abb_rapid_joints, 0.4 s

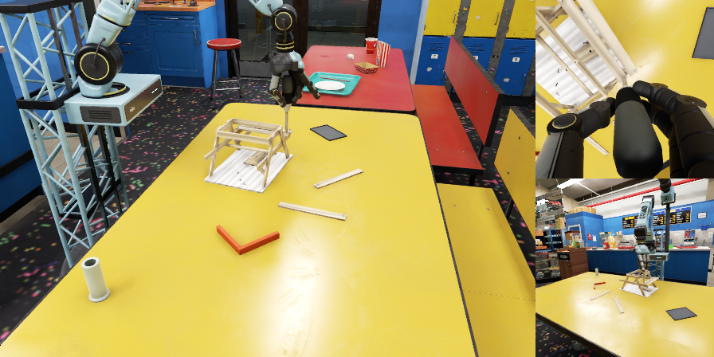R joints -14 27 -7 107 7 42 -36, 695 96 244, 5 3 -100, 79 61 6, 23, tips 0 -20 175, 30 19 177, 0 26 178, -30 107 171. Torso joints 510. Base. Camera 825 -1326 729, -12 86 -49, 99 14 -1
MoveAbsJ [-13.5,27.5,-7.0,107.2,7.1,42.3,-35.5], vmax, fine, tool0;
g_MoveTo 23.1;
Set_thumb [0.0,-20.2,175.3];
Set_index [30.3,19.3,177.0];
Set_middle [0.0,26.2,177.9];
Set_ring [-30.3,107.5,170.7];
Set_torso [509.7];
Set_base [0.0,0.0,0.0];

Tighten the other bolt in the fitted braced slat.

MoveAbsJ [-7.4,28.5,0.1,105.2,4.5,44.4,-61.6], vmax, fine, tool0;
g_MoveTo 8.5;
Set_thumb [0.0,3.8,165.1];
Set_index [30.3,-0.7,168.9];
Set_middle [0.0,5.4,170.1];
Set_ring [-30.3,107.7,170.6];
